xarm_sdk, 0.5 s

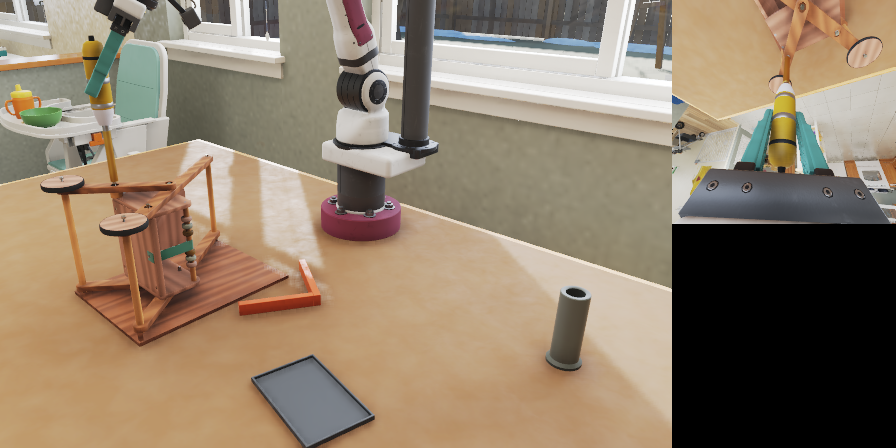R 486 -96 1109, 44 -26 -86, 51 86 0, 31. Camera 865 758 1261, -66 -64 -40, -69 72 0
arm.set_servo_cartesian([485.6, -96.3, 1108.9, -179.8, 30.8, 149.3])
arm.set_gripper_position(334)

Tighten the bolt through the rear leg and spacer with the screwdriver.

arm.set_servo_cartesian([486.1, -96.4, 1100.5, -179.6, 30.8, 149.3])
arm.set_gripper_position(12)
